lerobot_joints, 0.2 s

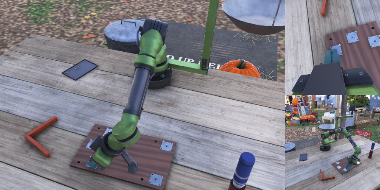R joints -21 57 -16 69 -44 77 91, 530 -10 796, 0 -56 -83, -100 1 0, 7. Camera 966 331 1502, -72 -29 -64, -36 93 -1
{"j1.pos": -20.5, "j2.pos": 56.5, "j3.pos": -15.6, "j4.pos": 68.7, "j5.pos": -43.9, "j6.pos": 76.7, "j7.pos": 91.5, "grip.pos": 7}

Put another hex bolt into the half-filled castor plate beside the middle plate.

{"j1.pos": -21.3, "j2.pos": 57.6, "j3.pos": -16.4, "j4.pos": 67.9, "j5.pos": -44.7, "j6.pos": 77.6, "j7.pos": 92.2, "grip.pos": 8}
